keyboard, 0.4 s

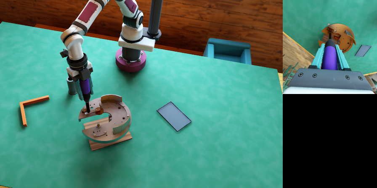R -155 802 641, 12 98 -14, 76 0 65, 35. Camera 1042, 6 77 63, 100 -7 0

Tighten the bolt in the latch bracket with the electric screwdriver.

> a2 r1 w4 x35
